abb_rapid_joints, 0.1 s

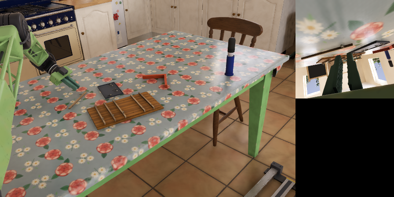R joints -18 70 58 -41 92 -39, 1003 132 32, -27 -77 -57, 94 -33 0, 12. Torso joints 609. Base. Camera -150 -360 633, 86 10 -50, 8 -99 -7
MoveAbsJ [-17.6,70.4,57.6,-41.0,91.7,-39.1], vmax, fine, tool0;
g_MoveTo 11.7;
Set_torso [608.9];
Set_base [0.0,0.0,0.0];

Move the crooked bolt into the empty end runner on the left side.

MoveAbsJ [-17.6,71.1,56.8,-40.4,92.4,-38.7], vmax, fine, tool0;
Set_base [0.1,0.0,0.0];
